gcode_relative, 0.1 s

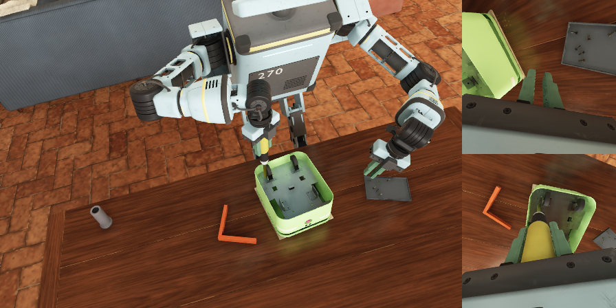R 418 -172 1040, 0 0 -100, -50 87 0, 36. L 517 157 890, -12 -42 -90, 50 76 -42, 14. Base. Camera 1095 -323 1862, -64 5 -77, 23 97 -13

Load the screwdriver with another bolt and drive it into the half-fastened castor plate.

T1 G91 G1 X0.0 Y0.0 Z0.0 A0.0 B0.0 C0.0 S25.7
T2 G91 G1 X-1.5 Y2.6 Z-1.7 A0.7 B-2.9 C-6.2 S14.0
